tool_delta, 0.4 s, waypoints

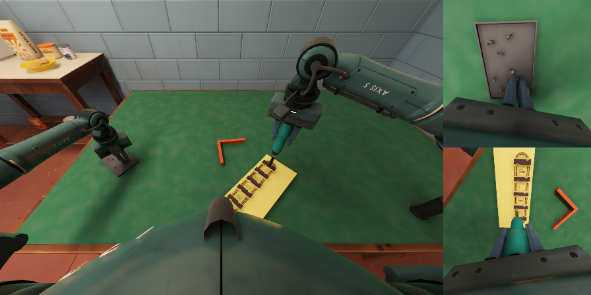R 175 303 309, -1 100 1, -86 -1 50, 35. L -408 499 380, 1 100 -1, 77 0 64, 6. Base. Head 0 48. Camera 516, 0 74 67, 100 0 0

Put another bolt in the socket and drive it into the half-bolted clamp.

R500500499500500500466 L500500504499501500497 B500500500 E499500
